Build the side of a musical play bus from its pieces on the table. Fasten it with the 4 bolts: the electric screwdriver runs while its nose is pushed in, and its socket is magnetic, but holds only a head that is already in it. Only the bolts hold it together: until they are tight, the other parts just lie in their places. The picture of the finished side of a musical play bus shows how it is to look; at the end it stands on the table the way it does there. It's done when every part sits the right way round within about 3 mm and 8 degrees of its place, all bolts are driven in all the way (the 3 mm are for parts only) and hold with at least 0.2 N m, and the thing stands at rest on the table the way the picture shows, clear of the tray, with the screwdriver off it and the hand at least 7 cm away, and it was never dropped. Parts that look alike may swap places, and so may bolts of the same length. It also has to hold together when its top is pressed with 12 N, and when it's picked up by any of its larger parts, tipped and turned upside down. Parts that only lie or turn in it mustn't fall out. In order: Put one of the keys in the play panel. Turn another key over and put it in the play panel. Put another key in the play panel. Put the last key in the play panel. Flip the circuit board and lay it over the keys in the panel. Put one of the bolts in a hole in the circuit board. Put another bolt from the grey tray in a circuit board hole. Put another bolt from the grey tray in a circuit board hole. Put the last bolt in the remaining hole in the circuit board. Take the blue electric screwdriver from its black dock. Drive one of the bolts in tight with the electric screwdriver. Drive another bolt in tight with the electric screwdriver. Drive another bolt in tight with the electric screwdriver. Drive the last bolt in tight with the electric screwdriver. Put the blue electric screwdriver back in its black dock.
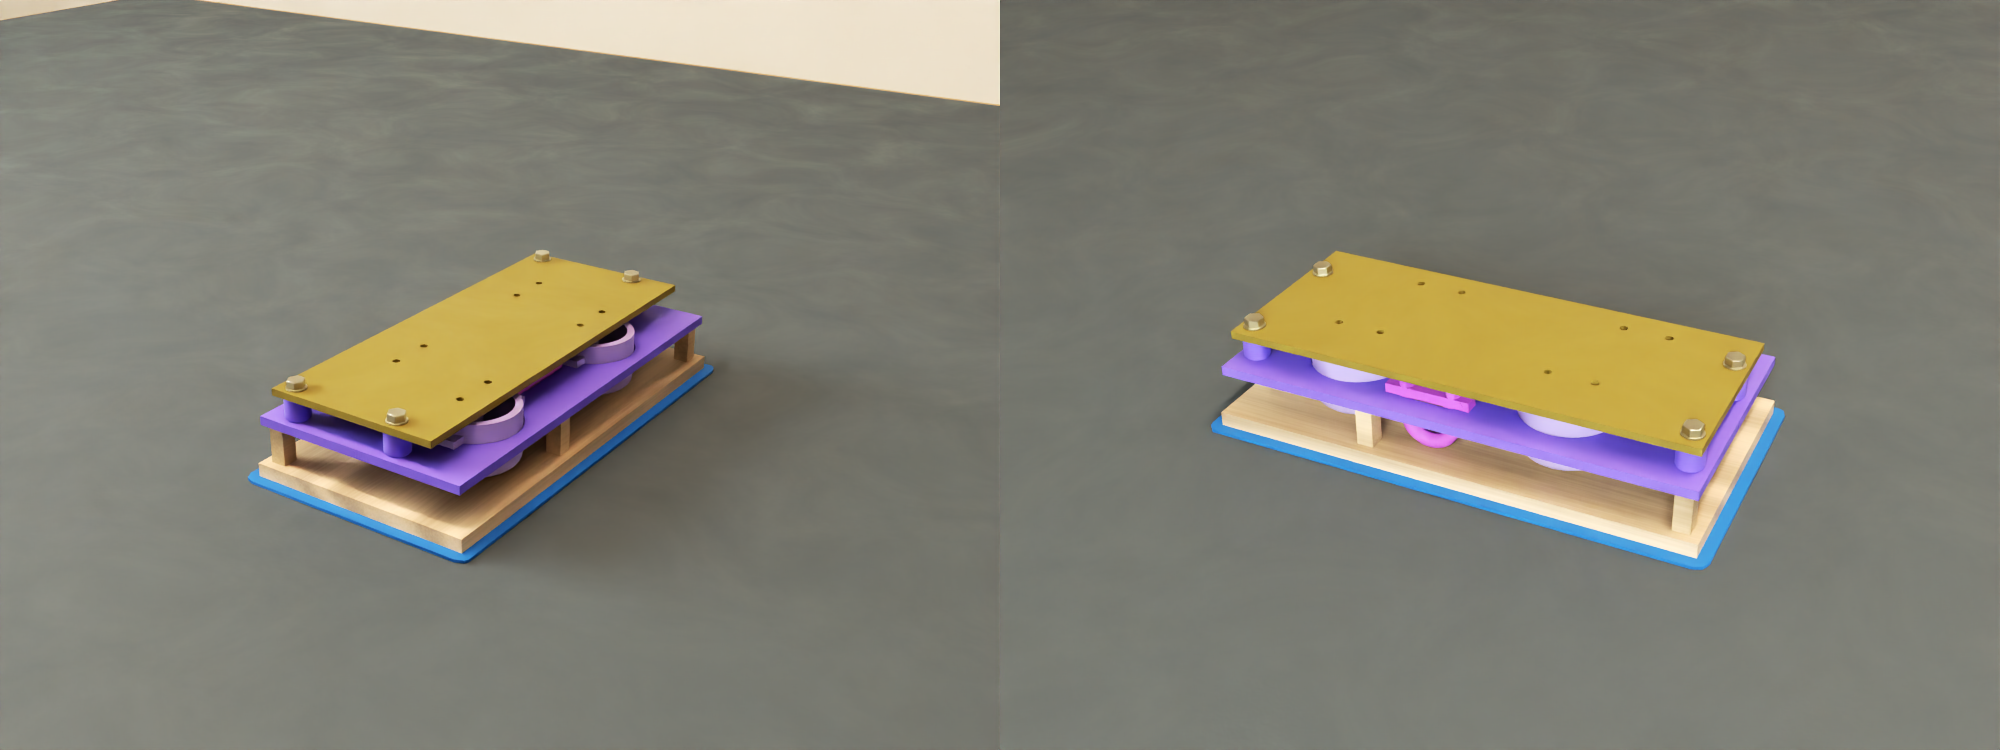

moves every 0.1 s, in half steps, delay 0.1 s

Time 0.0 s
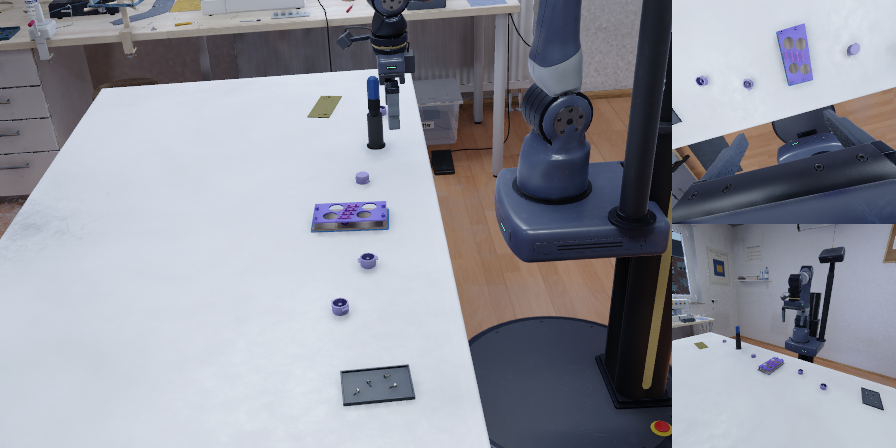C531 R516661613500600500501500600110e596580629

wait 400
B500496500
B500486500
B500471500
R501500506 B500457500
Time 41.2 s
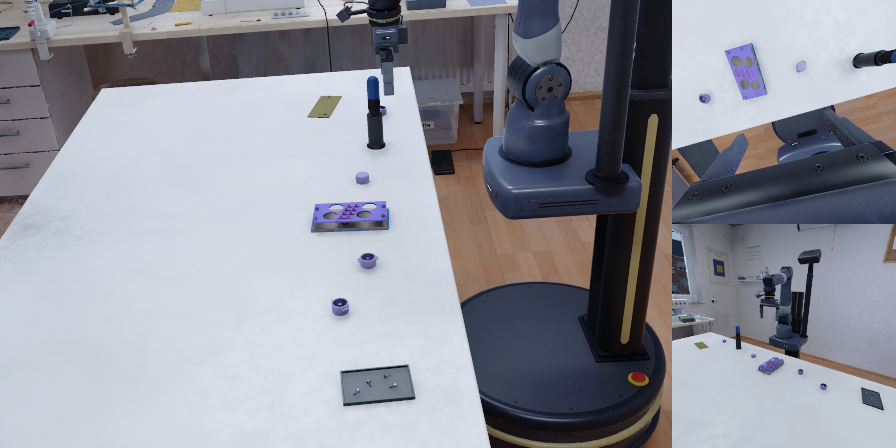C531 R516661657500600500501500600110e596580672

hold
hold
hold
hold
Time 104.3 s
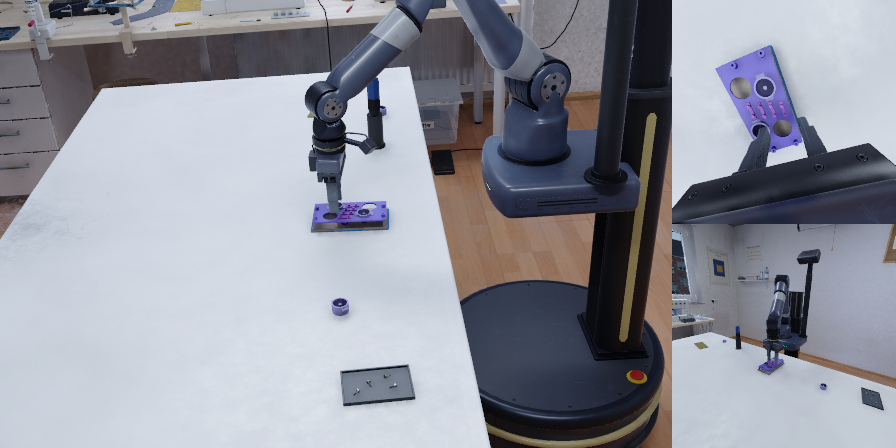C531 R484714623500600500487500401042e544602650

R506490399498516500500
R504492396498516500500
R505496400500516500500
R505498402500516500500
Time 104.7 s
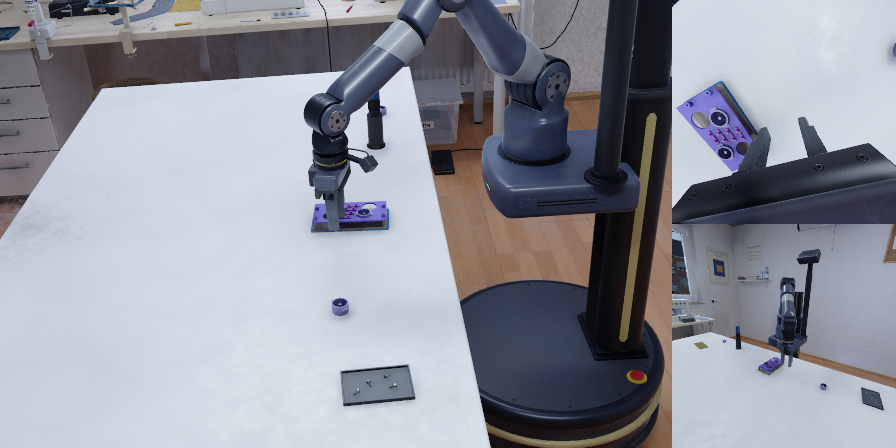C531 R485712601501600500475501403042e544607639

R502502404498516501500
R503506402498516501500
R505506400498516500500
R505510400500516500500
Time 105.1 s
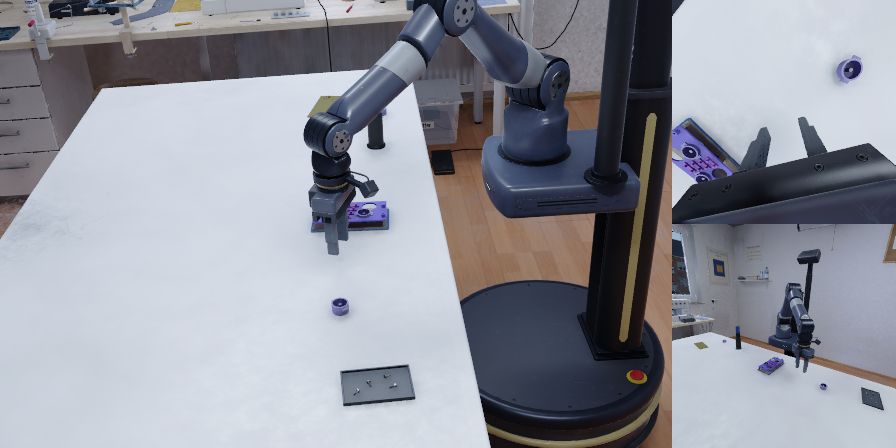C531 R485713579500600500463500407042e543616627

R505514402500514500500
R502514412498512500500
R503512429498512501500
R504508450498510501500
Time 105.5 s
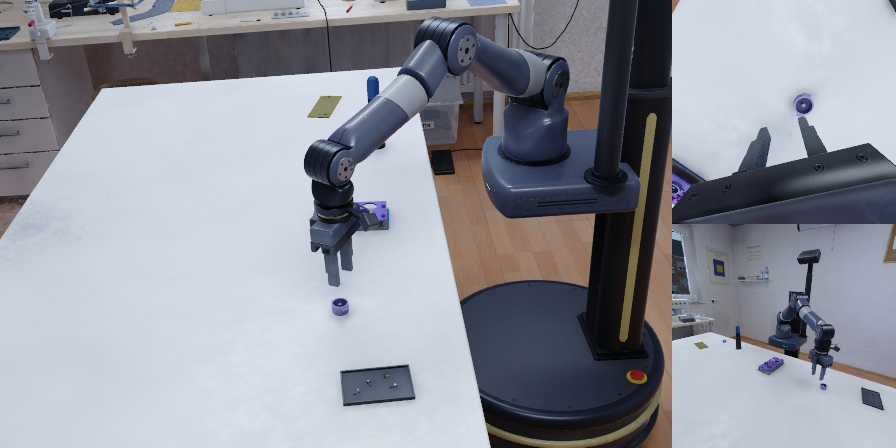C531 R486716557501600501453501412042e542631615

R504504468
R502500484500502500500
hold
hold
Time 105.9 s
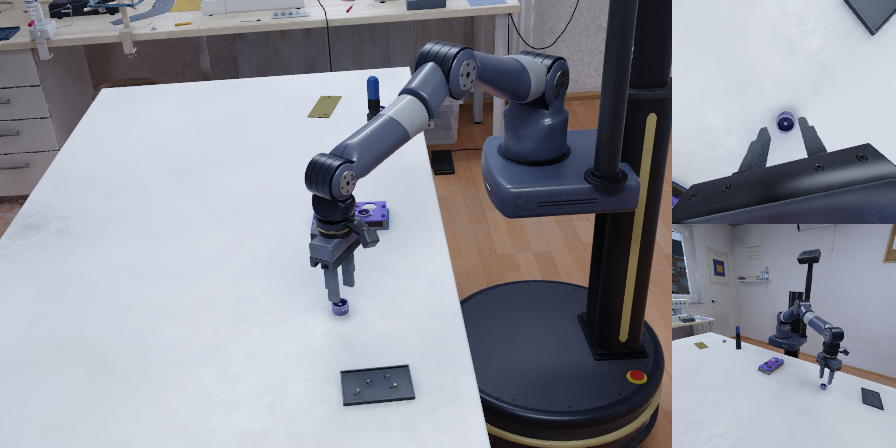C531 R486717549501600500449500414042e542639610

hold
hold
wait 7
R502500500
R502510500
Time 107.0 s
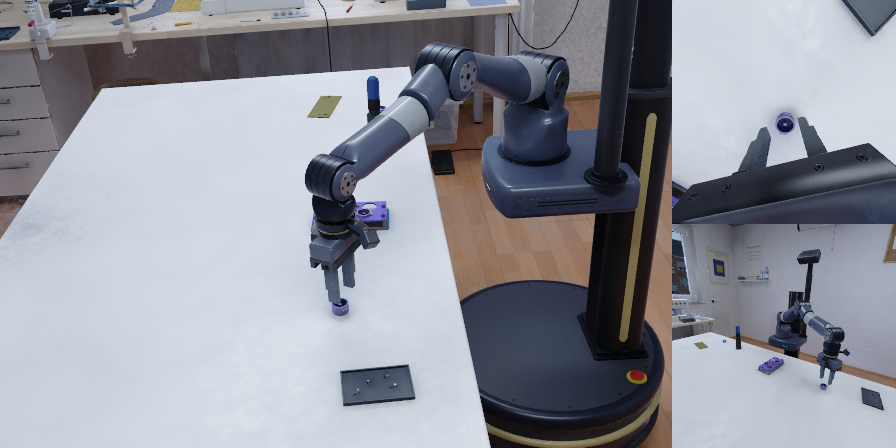C531 R486717549501600500449501414042e542639610

R502520500
R502526500
R502526500
R501520502
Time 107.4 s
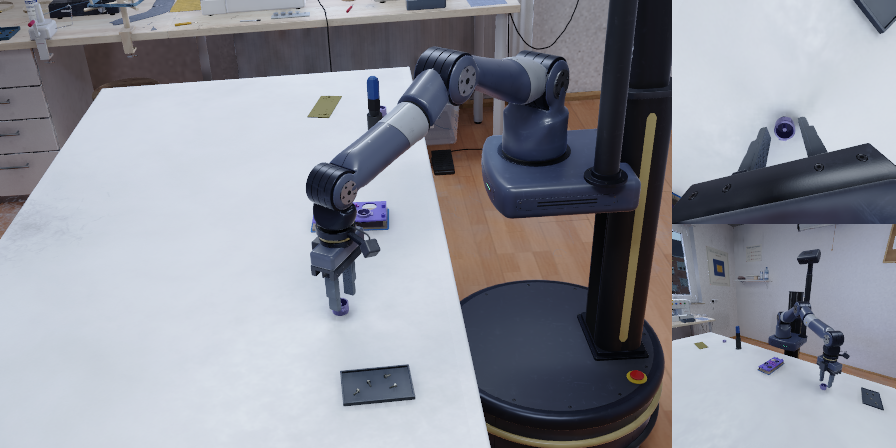C531 R486722549501600500449501414042e541641610

R500510502
hold
hold
R501496502500500500460
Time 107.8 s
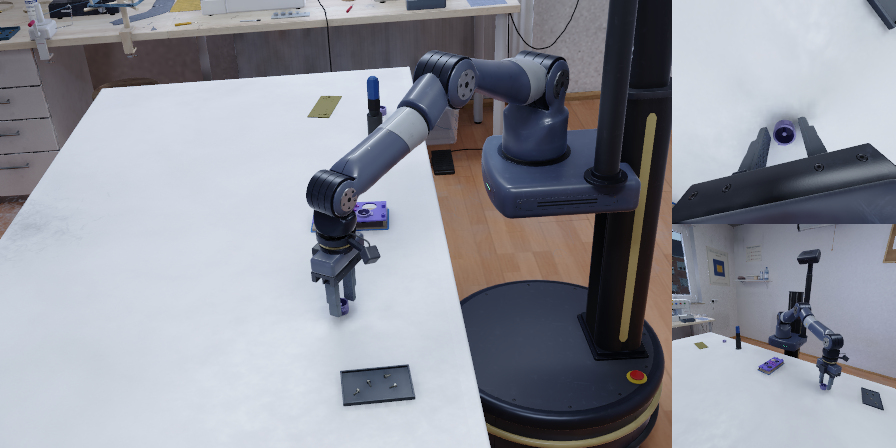C531 R486725549501600500449501414042e541643609

R501498502500500500460
R501498502500500500463
hold
hold
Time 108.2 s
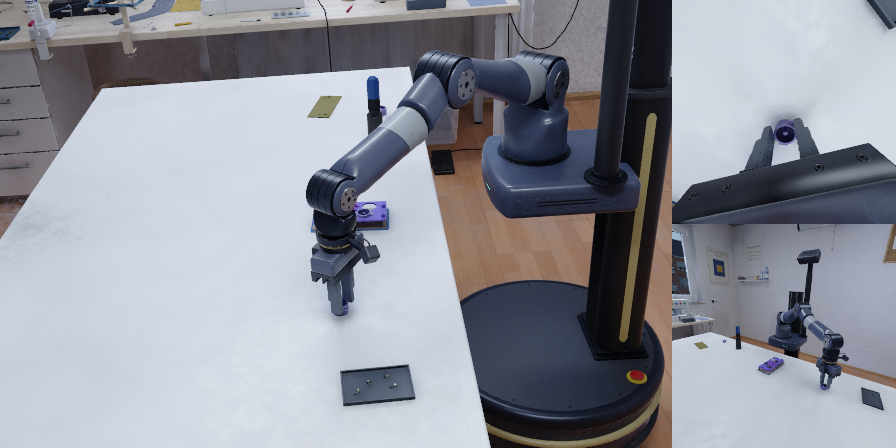C531 R486724549501600501449501414030e541643609

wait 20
R501496502
R501494502
R502490500
R501488502
R502484511498508501500
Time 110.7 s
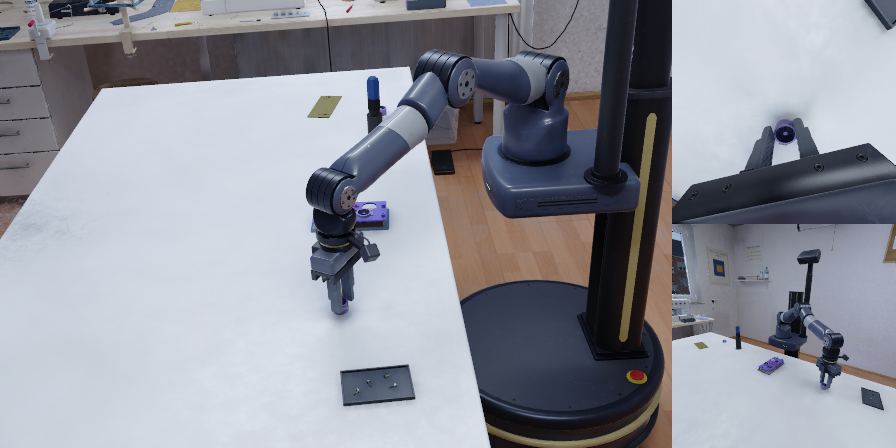C531 R486723549501600501449501414030e541642609

R498482524500518502500
R496478542500532500500
R496474561500548500500
R496470579500562500500
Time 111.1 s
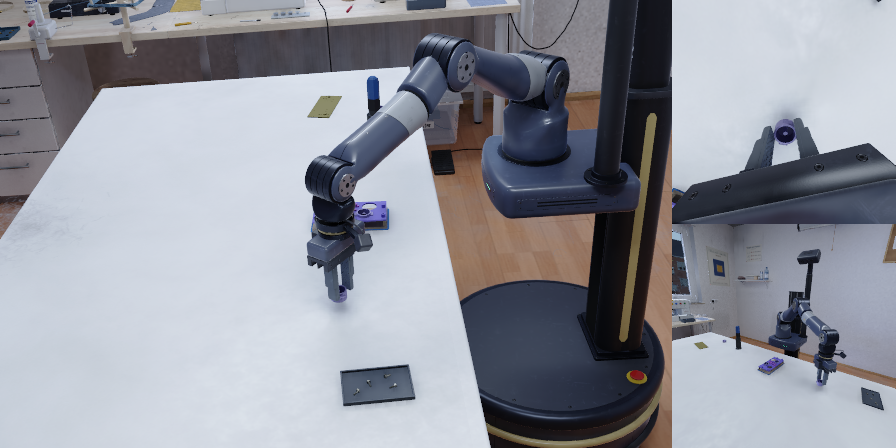C531 R486720554500600500438500422030e541635613

R495472591500572500500
R493476599500578498500
R493480599500578498500
R493484599500578500500
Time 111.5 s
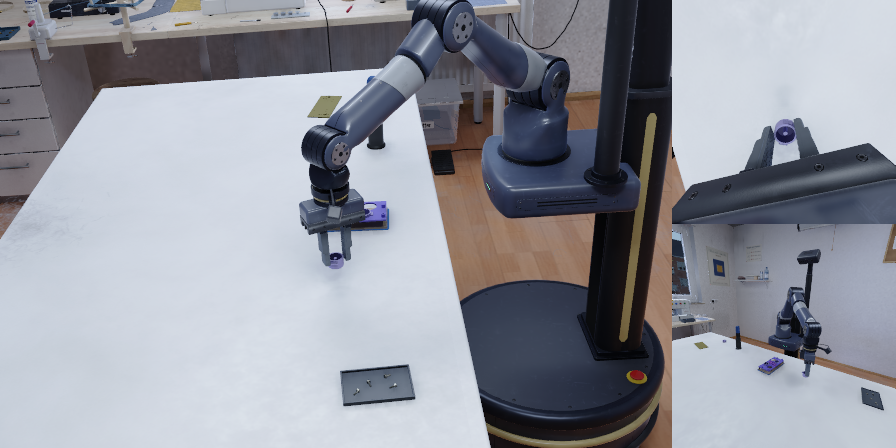C531 R484714575500600499405500470030e542620624

R492486603502580500500
R492490605502580500500
R492492601500580500500
R492494601500580500500
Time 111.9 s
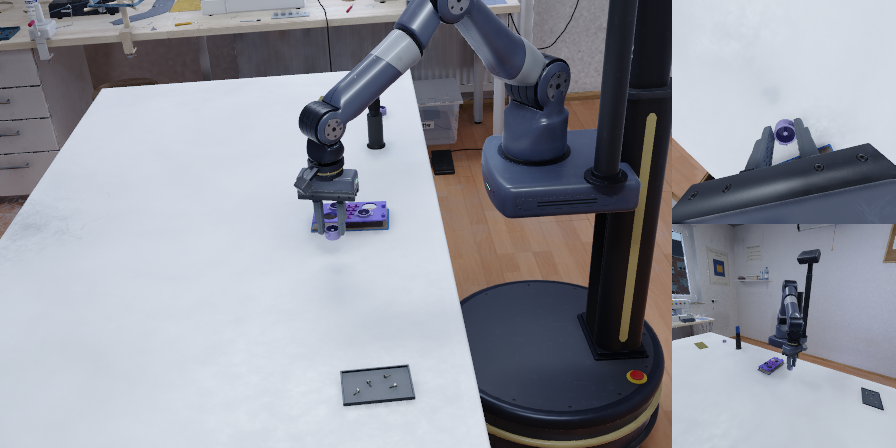C531 R482712597500600500405500530030e543610635

R491498597500578498500
R490502594500576500500
R492506586502570500500
R495512571502556500500
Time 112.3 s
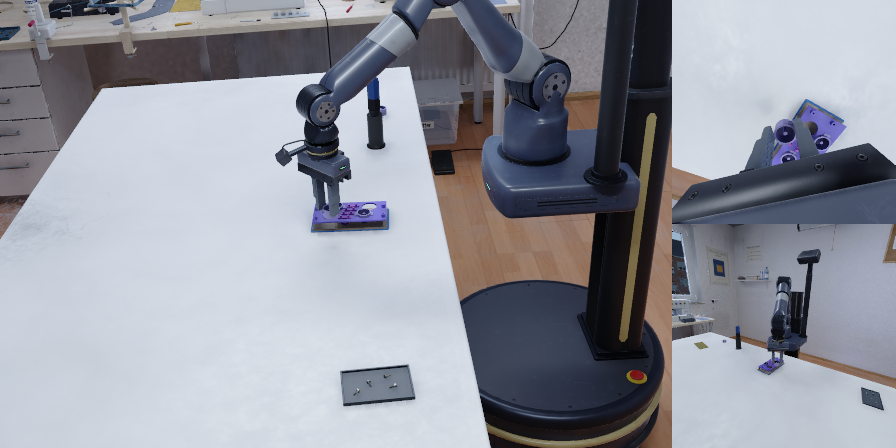C531 R480712618500600500437500578030e543605646

R498516551500540500500
R499514529500522500500
R499512514500510500500
R501508506
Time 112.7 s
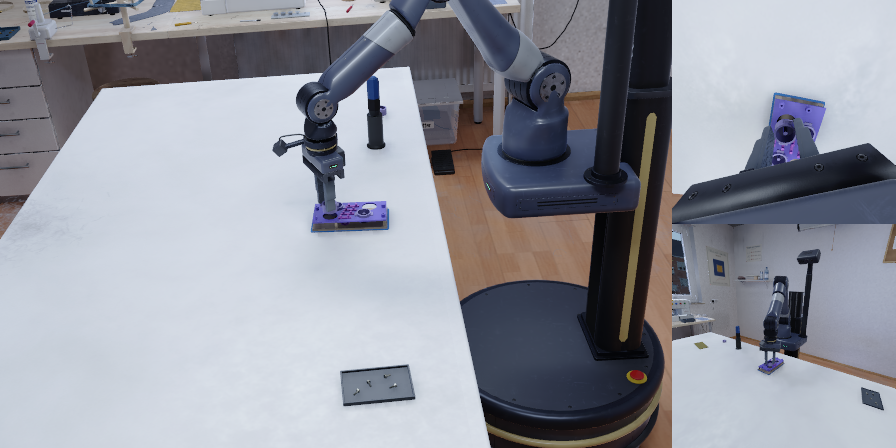C531 R479716627500600500459500591030e541604651

R501504502
hold
hold
hold
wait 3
